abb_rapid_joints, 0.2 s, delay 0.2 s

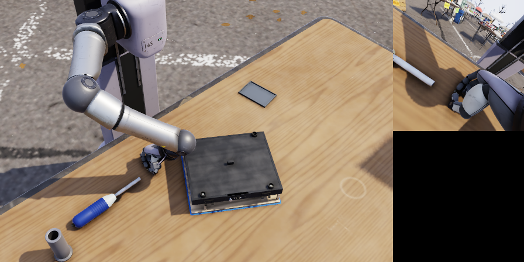R joints 99 43 50 97 -69 -91 -126, 374 -231 758, 3 -32 -95, -100 3 -4, 4, tips 15 28 90, 15 51 91, 6 36 62, -9 34 55. Torso joints 697. Base. Camera 996 -599 1788, -48 43 -77, 66 75 1
MoveAbsJ [99.5,43.4,49.9,97.4,-69.3,-90.7,-126.0], vmax, fine, tool0;
g_MoveTo 3.6;
Set_thumb [14.7,27.7,90.4];
Set_index [14.9,51.5,91.4];
Set_middle [5.7,36.5,62.4];
Set_ring [-8.5,33.6,55.1];
Set_torso [696.6];
Set_base [0.0,0.0,0.0];

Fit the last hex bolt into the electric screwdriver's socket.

MoveAbsJ [99.2,43.0,50.0,97.1,-69.2,-90.4,-125.8], vmax, fine, tool0;
g_MoveTo 0.0;
Set_thumb [14.7,32.7,90.4];
Set_index [16.1,44.8,92.1];
Set_middle [5.7,36.5,62.5];
Set_ring [-8.5,33.6,54.7];
Set_base [0.0,-0.2,0.0];
